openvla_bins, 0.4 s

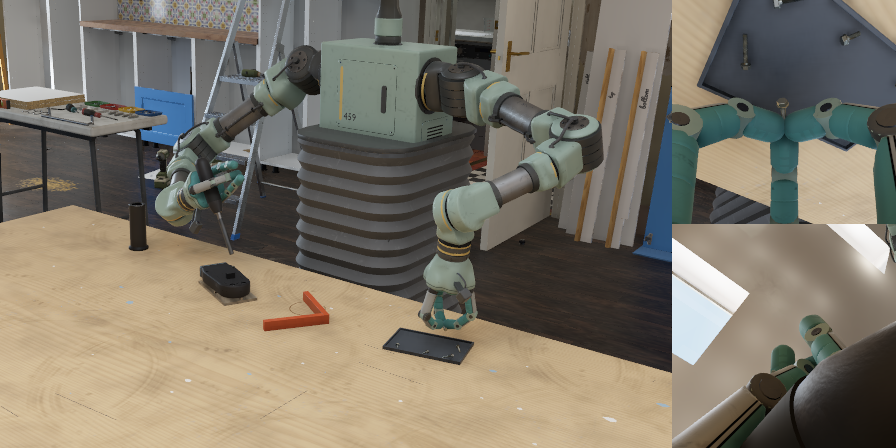R -227 -104 1871, 61 -26 -74, 73 -18 66, 27, tips 0 27 135, 14 13 156, -16 8 156. L 198 192 1645, -8 91 40, -78 20 -60, 1, tips 0 9 131, 7 -4 131, -7 -4 131. Base. Camera 689, 3 -96 -29

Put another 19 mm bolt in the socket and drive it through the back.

129 128 127 128 127 128 51 128 128 128 128 128 128 128 128 129 87 115 138 133 206 193 0 128 127 128 128 129 128 128 128 128 128 128 128
